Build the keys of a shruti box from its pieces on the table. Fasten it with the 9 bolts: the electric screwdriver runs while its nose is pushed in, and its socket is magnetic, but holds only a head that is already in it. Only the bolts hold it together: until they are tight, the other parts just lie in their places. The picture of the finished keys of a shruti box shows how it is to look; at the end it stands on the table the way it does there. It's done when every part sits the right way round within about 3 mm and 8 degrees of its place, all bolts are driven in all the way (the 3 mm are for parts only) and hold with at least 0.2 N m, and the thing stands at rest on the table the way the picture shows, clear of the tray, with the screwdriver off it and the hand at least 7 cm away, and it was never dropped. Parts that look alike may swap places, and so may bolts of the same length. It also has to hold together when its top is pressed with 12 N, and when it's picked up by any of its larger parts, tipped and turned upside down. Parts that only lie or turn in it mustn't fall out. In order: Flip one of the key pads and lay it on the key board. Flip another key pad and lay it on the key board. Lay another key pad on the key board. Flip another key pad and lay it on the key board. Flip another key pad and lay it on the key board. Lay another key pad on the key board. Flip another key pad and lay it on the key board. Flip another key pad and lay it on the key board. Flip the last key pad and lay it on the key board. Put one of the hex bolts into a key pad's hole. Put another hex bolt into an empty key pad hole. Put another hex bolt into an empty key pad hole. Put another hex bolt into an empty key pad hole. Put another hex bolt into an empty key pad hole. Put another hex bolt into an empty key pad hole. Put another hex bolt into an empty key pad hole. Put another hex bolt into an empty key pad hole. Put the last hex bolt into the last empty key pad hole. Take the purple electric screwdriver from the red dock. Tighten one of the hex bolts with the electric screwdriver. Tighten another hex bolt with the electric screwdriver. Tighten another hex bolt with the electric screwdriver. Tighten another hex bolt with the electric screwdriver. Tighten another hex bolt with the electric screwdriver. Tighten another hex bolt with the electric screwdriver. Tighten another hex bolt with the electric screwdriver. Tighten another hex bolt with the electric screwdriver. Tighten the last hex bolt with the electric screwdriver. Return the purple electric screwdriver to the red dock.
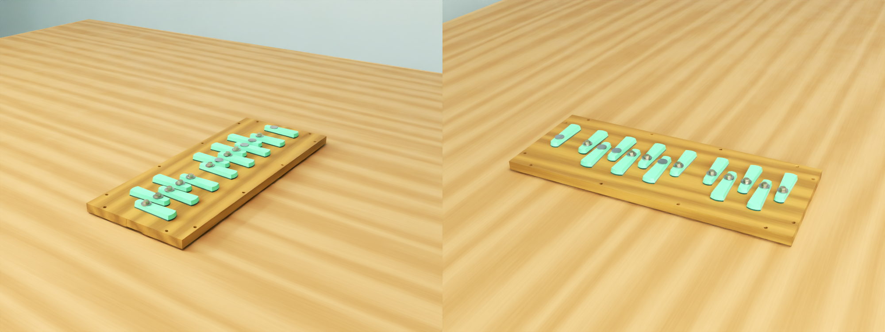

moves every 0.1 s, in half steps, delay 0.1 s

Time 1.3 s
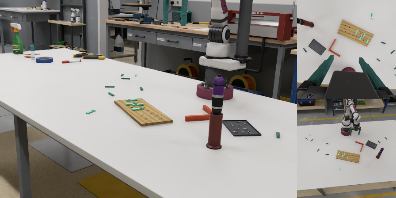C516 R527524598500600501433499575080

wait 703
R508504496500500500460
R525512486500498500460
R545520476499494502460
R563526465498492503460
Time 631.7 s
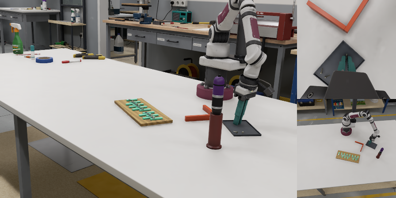C516 R586609566487598514574500567006

R497480500498500499500
R486468499495500496500
R469462502490500490500
R449464505482498484500
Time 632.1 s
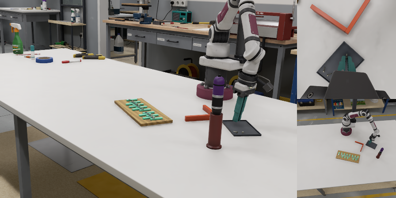C516 R585605566489599512574500567006

R437468508477498480500
R431472509475498477500
R431478509475500477500
R433482510477500480500
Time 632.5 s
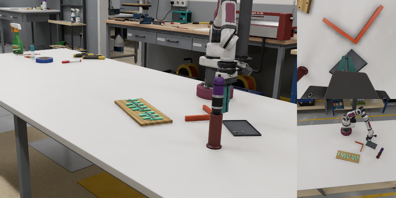C516 R572598567505600496573499568006

R437486511479498482500
R441488509479498482500
R442490507479498482500
R437492508478498479500
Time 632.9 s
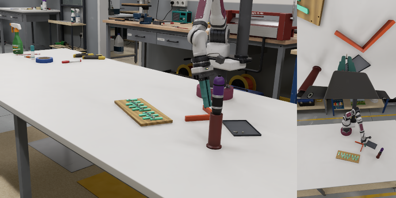C516 R558594569521596479573500569006

R432494507475498477500
R430496507472498477500
R428496509472498477500
R427494511472498477500
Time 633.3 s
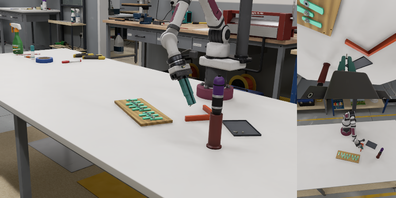C516 R543593571538585462572499570006

R427494511474500478500
R428500509475500477500
R431506506473498475500
R431510506473500475500
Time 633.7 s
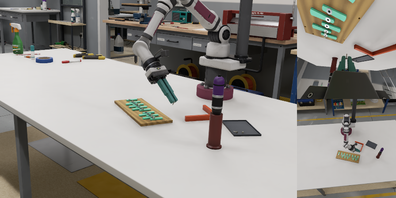C516 R527592573553567448571499570006

R434514505473500475500
R436520505474500478500
R448524506480500483500
R470526503487500490500
